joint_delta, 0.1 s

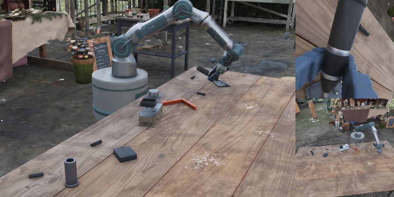R joints -17 51 82 31 83 -14, 493 279 66, -62 34 -70, -11 85 51, 30. Torso joints 77. Base. Camera 1203 -1803 703, -46 82 -34, 87 49 1

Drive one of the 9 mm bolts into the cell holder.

R501501495499507503470
